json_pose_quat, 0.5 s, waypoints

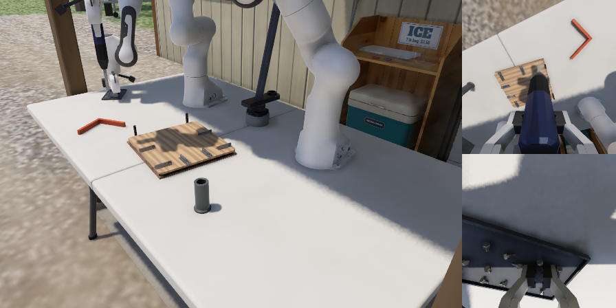R 333 -694 16, 0 0 -100, 26 97 0, 7. L 550 -162 407, 0 0 -100, -37 -93 0, 33. Camera 945 966 587, -56 -67 -48, -77 64 0
{"right": {"position": [0.333, -0.694, 0.016], "rotation": [0.000, 0.131, 0.991, 0.002], "gripper": 0.007}, "left": {"position": [0.550, -0.162, 0.407], "rotation": [0.001, 0.982, -0.191, 0.002], "gripper": 0.033}}

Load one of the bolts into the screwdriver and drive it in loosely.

{"right": {"rotation": [0.000, 0.134, 0.991, 0.003], "gripper": 0.000}, "left": {"position": [0.550, -0.162, 0.408], "gripper": 0.000}}
